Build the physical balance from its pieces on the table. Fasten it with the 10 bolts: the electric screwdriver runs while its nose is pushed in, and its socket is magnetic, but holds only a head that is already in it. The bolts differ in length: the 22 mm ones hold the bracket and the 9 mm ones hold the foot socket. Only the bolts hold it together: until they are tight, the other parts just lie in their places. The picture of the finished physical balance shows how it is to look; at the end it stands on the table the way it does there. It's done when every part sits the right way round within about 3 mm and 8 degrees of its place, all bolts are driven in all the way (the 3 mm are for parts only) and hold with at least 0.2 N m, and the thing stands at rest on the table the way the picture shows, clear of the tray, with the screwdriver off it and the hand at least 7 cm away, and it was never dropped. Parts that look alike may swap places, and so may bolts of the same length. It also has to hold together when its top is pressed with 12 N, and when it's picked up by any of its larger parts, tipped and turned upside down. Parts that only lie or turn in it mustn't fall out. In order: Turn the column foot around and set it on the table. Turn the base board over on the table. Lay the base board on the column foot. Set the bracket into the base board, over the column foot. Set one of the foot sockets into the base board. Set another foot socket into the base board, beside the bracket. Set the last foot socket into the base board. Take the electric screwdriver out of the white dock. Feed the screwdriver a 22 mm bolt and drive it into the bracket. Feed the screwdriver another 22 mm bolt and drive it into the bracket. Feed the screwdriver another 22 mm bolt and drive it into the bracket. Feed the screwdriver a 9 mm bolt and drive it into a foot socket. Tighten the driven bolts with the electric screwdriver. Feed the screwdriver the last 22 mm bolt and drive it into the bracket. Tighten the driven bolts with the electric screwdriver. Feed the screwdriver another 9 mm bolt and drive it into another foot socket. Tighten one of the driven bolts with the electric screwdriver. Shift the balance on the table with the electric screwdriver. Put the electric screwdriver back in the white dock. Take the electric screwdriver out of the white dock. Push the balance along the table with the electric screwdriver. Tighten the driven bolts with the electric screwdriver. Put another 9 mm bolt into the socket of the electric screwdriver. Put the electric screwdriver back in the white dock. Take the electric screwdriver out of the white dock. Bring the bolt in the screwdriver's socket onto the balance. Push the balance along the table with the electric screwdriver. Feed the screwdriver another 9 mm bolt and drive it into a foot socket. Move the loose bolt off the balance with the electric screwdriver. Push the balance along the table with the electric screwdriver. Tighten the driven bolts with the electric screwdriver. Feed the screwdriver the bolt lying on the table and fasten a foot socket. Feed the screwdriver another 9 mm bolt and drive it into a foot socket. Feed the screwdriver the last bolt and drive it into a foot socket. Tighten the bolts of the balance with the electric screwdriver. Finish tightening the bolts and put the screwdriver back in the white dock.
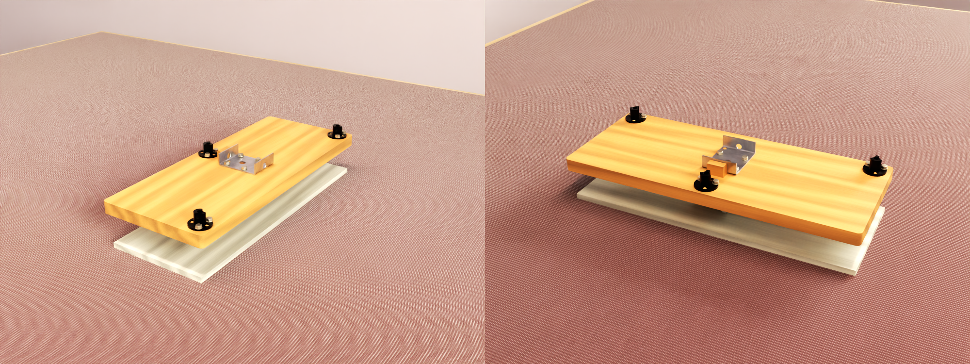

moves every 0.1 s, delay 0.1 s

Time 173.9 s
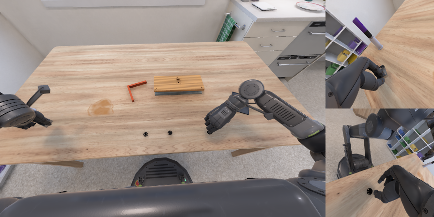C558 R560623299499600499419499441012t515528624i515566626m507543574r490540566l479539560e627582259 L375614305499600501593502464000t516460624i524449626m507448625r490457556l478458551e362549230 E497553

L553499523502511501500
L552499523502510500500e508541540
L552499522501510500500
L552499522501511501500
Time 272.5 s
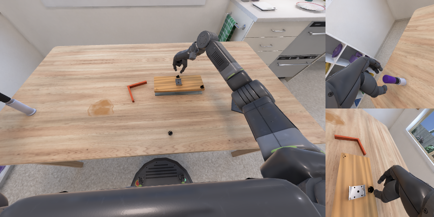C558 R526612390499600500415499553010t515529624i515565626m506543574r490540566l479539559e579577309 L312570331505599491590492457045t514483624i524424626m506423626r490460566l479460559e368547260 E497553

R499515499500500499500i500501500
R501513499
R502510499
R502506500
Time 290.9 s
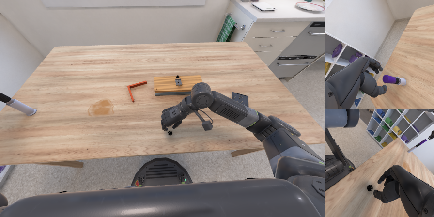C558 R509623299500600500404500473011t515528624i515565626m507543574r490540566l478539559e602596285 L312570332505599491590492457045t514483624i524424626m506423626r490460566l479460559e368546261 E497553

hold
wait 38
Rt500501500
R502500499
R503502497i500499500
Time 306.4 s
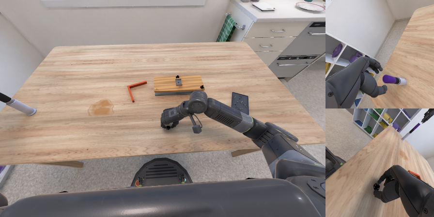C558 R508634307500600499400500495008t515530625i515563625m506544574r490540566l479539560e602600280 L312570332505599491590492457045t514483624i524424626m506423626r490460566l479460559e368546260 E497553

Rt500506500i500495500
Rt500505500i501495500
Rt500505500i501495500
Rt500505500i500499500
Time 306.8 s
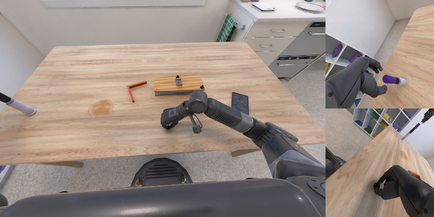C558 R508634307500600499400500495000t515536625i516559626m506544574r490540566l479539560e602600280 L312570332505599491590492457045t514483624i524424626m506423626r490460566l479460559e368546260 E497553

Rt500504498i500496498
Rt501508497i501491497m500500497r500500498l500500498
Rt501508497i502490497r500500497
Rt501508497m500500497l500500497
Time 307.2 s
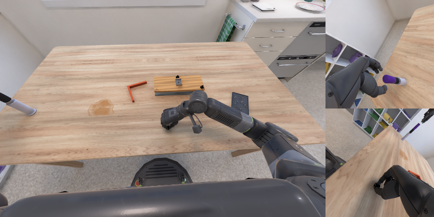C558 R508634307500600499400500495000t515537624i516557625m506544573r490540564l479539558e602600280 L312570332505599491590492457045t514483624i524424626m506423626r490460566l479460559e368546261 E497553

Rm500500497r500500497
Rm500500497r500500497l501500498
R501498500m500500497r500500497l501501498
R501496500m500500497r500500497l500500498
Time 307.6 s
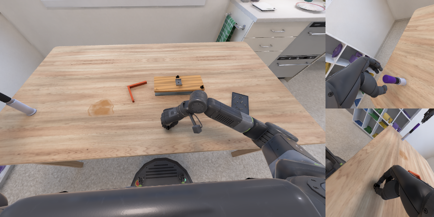C558 R508634307500600499400500495000t515538624i516557626m506544569r490540561l479540556e602600280 L312570332505599491590492457045t514483624i524424626m506423626r490460566l479460559e368546260 E497553

R500491500m500500497l500500498
R500484499m500500497r500501497l500500498
R501482499m500500497l500501498
R501484499m500500497
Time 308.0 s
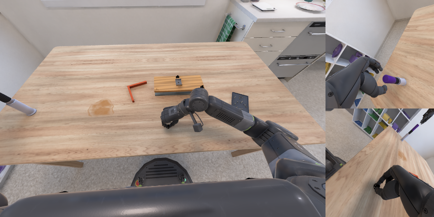C558 R508629307500600499400500495000t515537624i517557626m506544565r491541557l479540552e602599282 L312570332505599491590492457045t514483624i524424626m506423626r490460566l479460559e368546260 E497553

R501490499m500501498r499501499l500501499
Rl500501499
R501498499r499501499
Rr500502499
hold
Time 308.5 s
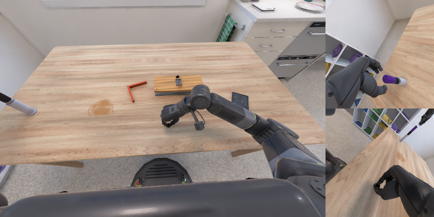C558 R508627307500600499400500495000t515537624i517557626m506545563r490542556l478542551e602598283 L312570332505599491590492457045t514483624i524424626m506423626r490460566l479460559e368546260 E497553

Rt502508498r500501500
hold
hold
hold
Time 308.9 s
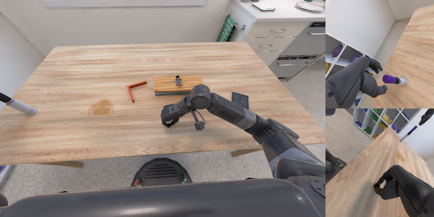C558 R508627307500600499400500495000t516537624i517557625m506545563r490543556l478542551e602598283 L312570332505599491590492457045t514483624i524424626m506423626r490460566l479460559e368546260 E497553

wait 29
R501495500
R501490500
R500483501
R499479503500499500500
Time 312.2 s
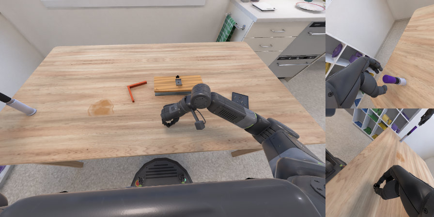C558 R508625307500600499400500495000t516537624i517557625m506545563r490543556l478542551e602597283 L312570332505599491590492457045t514483624i524424626m506423626r490460566l479460559e368546260 E497553

R497477511500497500500
R495479520500495500500
R491483533500493500500
R488489542500491500500
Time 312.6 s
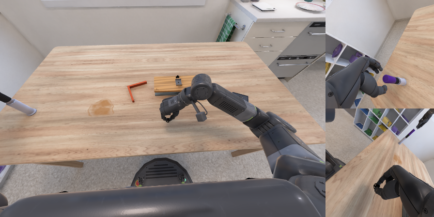C558 R507616313500600499400500490000t516537624i517557625m506545563r490543556l478542551e596593292 L312570332504599491590492457045t514483624i524424626m506423626r490460566l479460559e368546261 E497553

R486494548500489500500
R485497551500488500500
R486498554500488500500
R486499555501488500500
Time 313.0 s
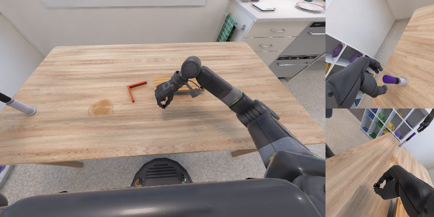C558 R501614330500600499403500477000t516537624i517557625m506545563r490543556l478542551e586590300 L312570332504599491590492457045t514483624i524424626m506423626r490460566l479460559e368546260 E497553

R485498554501488500500
R485498552501488500500
R487498545501490500500
R491498536501492500500
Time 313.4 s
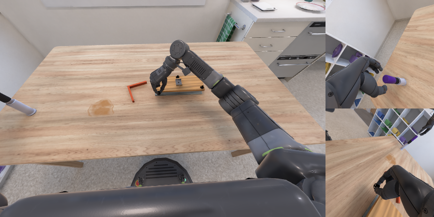C558 R495614352500600498408499461000t516537624i517557625m506545563r490543556l478542551e567581310 L312570332504599491590492457045t514483624i524424626m506423626r490460566l479460559e368546260 E497553

R494499524501495499500
R497499514501497499500
R499500506
hold
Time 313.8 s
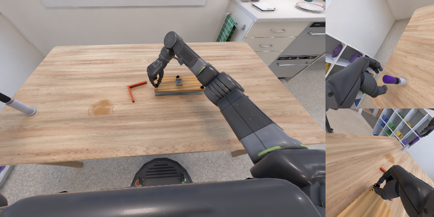C558 R492616361501600498411500454000t516537624i517557625m506545563r490543556l478542551e552574312 L312573331504599491590492457045t514483624i524424626m506423626r490460566l479460559e368549259 E497553

R502499500501500500500
hold
R501499499
hold
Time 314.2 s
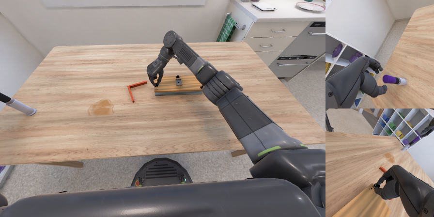C558 R492616362501600499412500453000t516537624i517557625m506545563r490543556l478542551e551573312 L312573331504599491590492457045t514483624i524424626m506423626r490460566l479460559e367549259 E497553

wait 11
R502501499
R502503499499500501500
R503506499499499502500
R502508498
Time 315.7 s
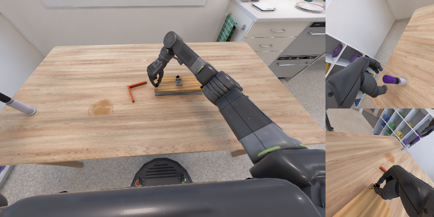C558 R492617362500600499412500453000t516537624i517557625m506545563r490543556l478542551e551574312 L312573331504599491590492457045t514483624i524424626m506423626r490460566l479460559e368549259 E497553

R503509498499499501500
R503508499
R502507499
R501506499
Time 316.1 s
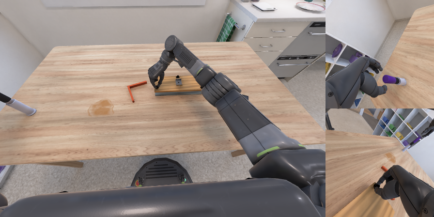C558 R493621362499600497412498452000t516537624i517557625m506545563r490543556l478542551e550575311 L312573331504599491590492457045t514483624i524424626m506423626r490460566l479460559e368549259 E497553

R501504499
hold
R500500499
hold
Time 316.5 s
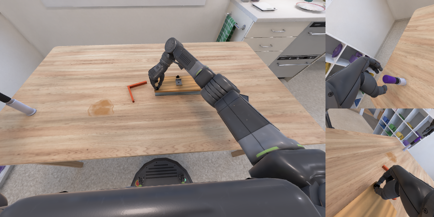C558 R493623362499600497412498452000t516537624i517557625m506545563r490543556l478542551e549576311 L312573331504599491590492457045t514483624i524424626m506423626r490460566l479460559e368549259 E497553

hold
hold
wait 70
R501498498
hold
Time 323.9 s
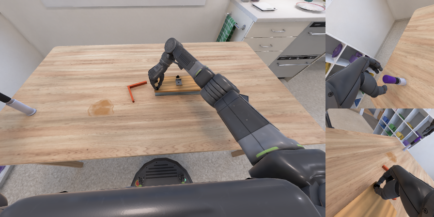C558 R492623362499600497412498452000t516537624i517557625m506545563r490543556l478542551e549576311 L312573331504599491590492457045t514483624i524424626m506423626r490460566l479460559e368549259 E497553

R501499498
R501500498
R501501498
hold
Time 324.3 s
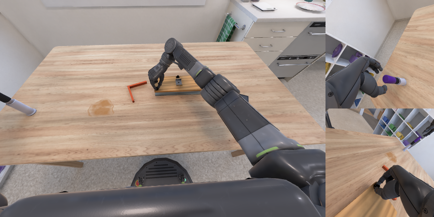C558 R492624362499600497412498452000t516537624i517557625m506545563r490543556l478542551e550576311 L312573331504599491590492457045t514483624i524424626m506423626r490460566l479460559e368549259 E497553

R502500498
R502500499
hold
Rt500508497
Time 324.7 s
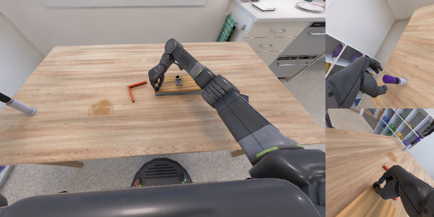C558 R493624362499600497412498452000t516540624i517554625m506545563r490543556l478542551e550577311 L312573331504599491590492457045t514483624i524424626m506423626r490460566l479460559e368549259 E497553

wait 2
Rt500505498
Rt500503499i500497499
Rt500500501i500501500
Rt500499500
Rt500499500i500502500
Rt500498499i500502500
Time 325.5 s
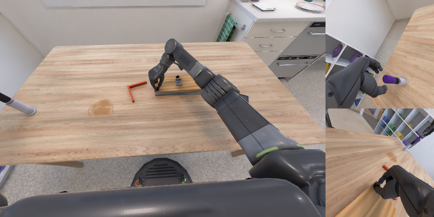C558 R493624362499600497412498452000t516539624i517555625m506545563r490543556l479542551e550577311 L312573331504599491590492457045t514483624i524424626m506423626r490460566l479460559e368549259 E497553

Rt500497500i500503500
Rt500493500i499507500m500499504r500500503l500498502
Rt500493501m500498507r500497506l500498505
Ri499505501m500498508r500497507l500498506
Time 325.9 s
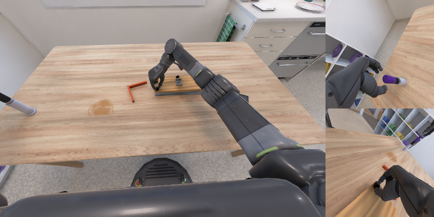C558 R493624362499600497412498452004t516534624i516561625m506544565r490543558l479540552e550577311 L312573331504599491590492457045t514483624i524424626m506423626r490460566l479460559e368549259 E497553

Rm500500506r500498506l500499505
R501498498t499499500i499501500m500501504r500500504l500500503
R501496498m500500502l500500502
R501492499r500500501
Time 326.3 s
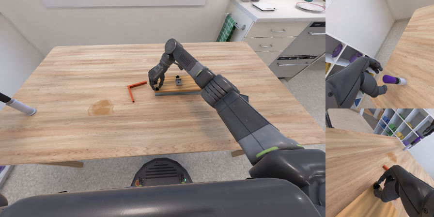C558 R493624362499600497412498452009t515530624i515564625m506544573r490540565l479539558e550577311 L312573331504599491590492457045t514483624i524424626m506423626r490460566l479460559e368549259 E497553

R501488500t500499500m500500501
R501482499
R502478499
R502479499
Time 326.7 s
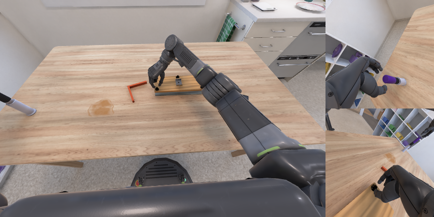C558 R492619362499600498412498452009t515529624i515564625m506543574r490540566l479539559e551575311 L312573331504599491590492457045t514483624i524424626m506423626r490460566l479460559e368549259 E497553

R501484499
R501491499
R501495499
hold
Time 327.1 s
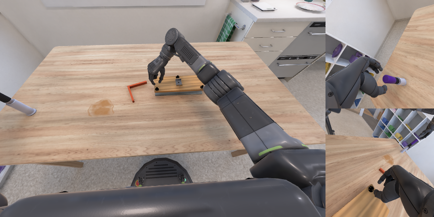C558 R493614362499600498412498452010t515529624i515564625m506544574r490540566l479539559e551573312 L312573331504599491590492457045t514483624i524424626m506423626r490460566l479460559e368549259 E497553

hold
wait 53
R503499498500501500500 L501499499
R507498496500505499500e516506500 L501500499
R513497493501512498500 L500503498
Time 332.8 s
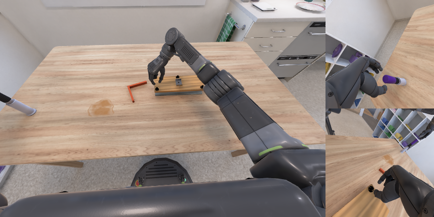C558 R493613362499600497412498452010t515529624i515564625m506544574r490540566l479539559e552573312 L312573331504599491590492457045t514483624i524424626m506423626r490460566l479460559e368549259 E497553

R522496489502520496500 L500508498
R528494486502526494500 L500512498
R531493484501528492500 L500517498
R530492485500529491500 L500521498
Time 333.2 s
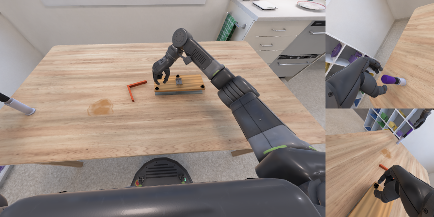C558 R502611357506600499402505480010t515529624i515564625m506544574r490540566l479539559e574579308 L312576330504599491590492457045t514483624i524424626m506423626r490460566l479460559e367551257 E497553

R530492487500529490500 L499522499
R530493488499529489500 L499522499
R532494487498529490500 L501520499
R533494487497529492500e528493489 L502518499t501500500e499503495
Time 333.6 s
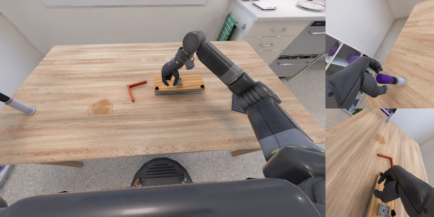C558 R515606354519598494404520519010t515529624i515564625m506544574r490540566l479539559e587576306 L311583331504599491590492457045t514483624i524424626m506423626r490460566l479460559e367552256 E497553

R535494486498530494500 L501512499
R535494487499531497500 L501506499
R536495486501532500500 L501503499
R536495486503531503500
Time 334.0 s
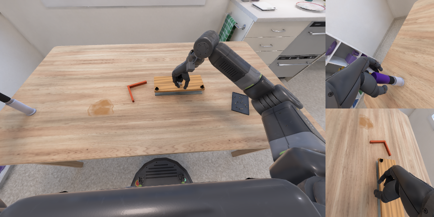C558 R527605349521596484419527552010t515529624i515564625m506544574r490540566l479539559e597575301 L311589331505599491590492457044t515483624i524424626m506423626r490460566l479460559e367553255 E497553

R535496485506530505500
R534497485508529505500
R534498485509529505500
R534498485510529505500
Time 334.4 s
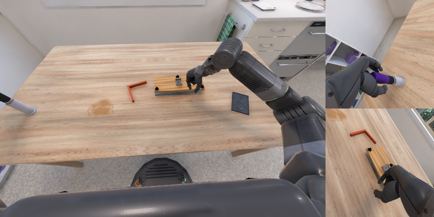C558 R540603343509598485447517583010t515529624i515564625m506544574r490540566l479539559e611576289 L311589331505599491590492457044t515483624i524424626m506423626r490460566l479460559e366553255 E497553

R533498485510529504500
R530497486509526502500
R522498489506519501500
R514499493503512500500
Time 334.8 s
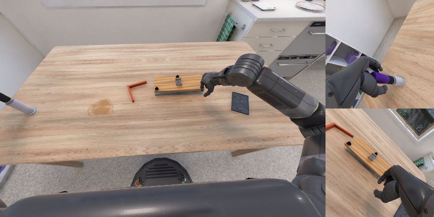C558 R554602338500600499487501599010t515529624i515564625m506544574r490540566l479539559e624574274 L311589331504599491590492457044t515483624i524424626m506423626r490460566l479460559e366553256 E497553

R507500496501506500500
hold
hold
R501499500
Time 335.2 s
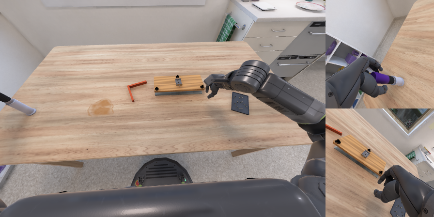C558 R556603337500600500494500600010t515529624i515564625m506544574r490540566l479539559e624574273 L311589331504599491590492457044t515483624i524424626m506423626r490460566l479460559e366553256 E497553

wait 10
L501500500
L501503500
L501507500
L501509500
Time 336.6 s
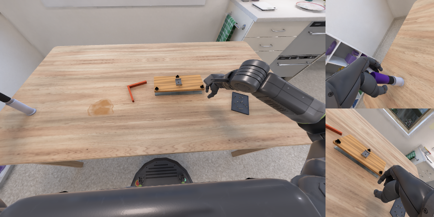C558 R556602337500600500494500600010t515529624i515564625m506544574r490540566l479539559e624574273 L311590332504599491590492457044t515483624i524424626m506423626r490460566l479460559e366553256 E497553

L502510500
L502509500
L502507500
L501505500
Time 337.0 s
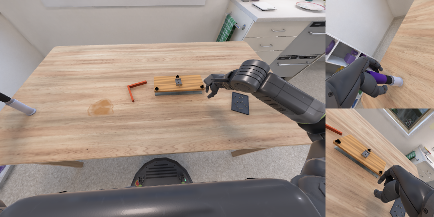C558 R556602337500600500494500600010t515529624i515564625m506544574r490540566l479539559e624574273 L311594332504599491590492457044t515483624i524424626m506423626r490460566l479460559e366554255 E497553

L501504499
L501505499
L501504499
L501503499
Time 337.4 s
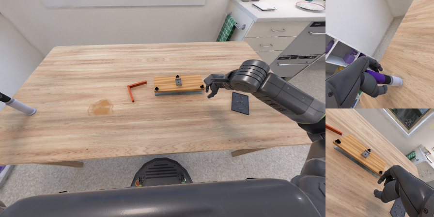C558 R556602337500600500494500600010t515529624i515564625m506544574r490540566l479539559e624574273 L311597332504599491590492457044t515483624i524424626m506423626r490460566l479460559e366555255 E497553

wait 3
Lt499500500
hold
L501499500
hold
L501500500
Lr501500499
L501501500
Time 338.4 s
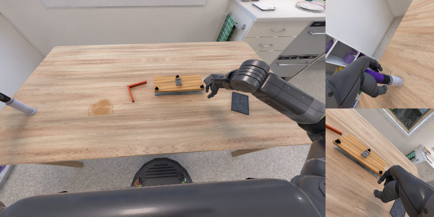C558 R556602337500600500494500600010t515529624i515564625m506544574r490540566l479539559e624574273 L311598332504599491590492457045t515483624i524424626m506423626r490460566l479460559e366555255 E497553

hold
Lt501500500
L500500499r500500501
L500501499t501499500i500502500m500501500
L501501499t500494499i500504499m500504499r499500500l500500499
Lt500488498i499506499m500506498r499500497l500500498
L502500499499500500500t501482496i499509498m500509497r500500497l500500497
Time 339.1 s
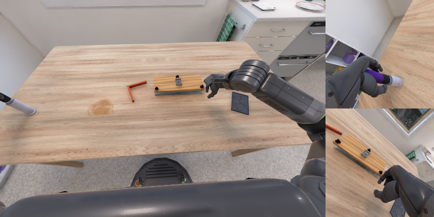C558 R556602337500600500494500600010t515529624i515564625m506544574r490540566l479539559e624574273 L311598332504600491590492457038t515480624i524427625m506426625r490460565l479460559e366556255 E497553

L503500498t501486497m500506498r500500497
L503500499t501488497r500500497l501499498
L502500499t501484496i500505499m500504499l501499498
L502501499t501484496r500500497l500499498
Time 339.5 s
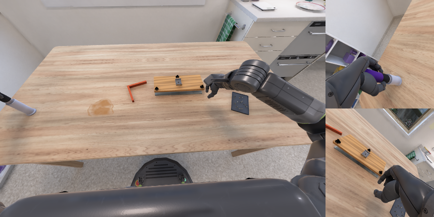C558 R556602337500600500494500600010t515529624i515564625m506544574r490540566l479539559e624574273 L312599331504599490590492457025t516472623i523433624m506432623r490460561l479460555e366556254 E497553

Lt502480494i499510498m500509498l500500498
Lr500499497l500500498
Lt502480494i499511498m500510498l500499498
Lr500499498l500499498
Lt502479493r500499498
Ll500500499
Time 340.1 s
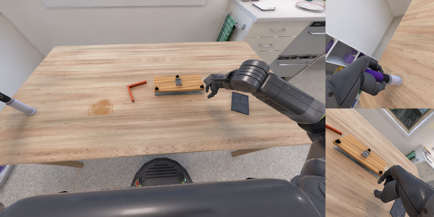C558 R556602337500600500494500600010t515529624i515564625m506544574r490540566l479539559e624574273 L312598331504599491590492457023t516472623i524434625m506433624r490459557l478458552e366556254 E497553

Lr500499499
Lr500499499
hold
Lr500499499e504523504
hold
L501500499
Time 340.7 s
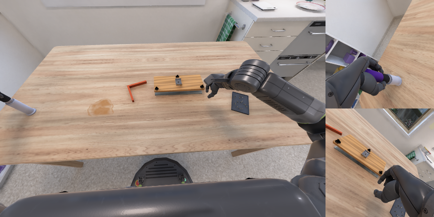C558 R556602337500600500494500600010t515529624i515564625m506544574r490540566l479539559e624574273 L312598331504599490590493457023t516472623i524434625m506433624r490458556l478458551e366557254 E497553

L501496499
L501492499
L501485499
L502476499
